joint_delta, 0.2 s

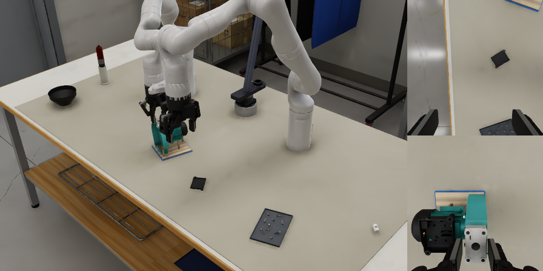R joints 27 34 -14 89 9 59 28, 456 -39 161, -1 0 -100, 95 -31 -1, 32. L joints 2 34 -11 64 6 82 79, 599 260 282, 0 0 -100, -100 1 0, 85. Camera 1416 1238 1095, -57 -61 -54, -71 70 -4

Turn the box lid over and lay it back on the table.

R500498500498499505501500 L499500498509502491507500
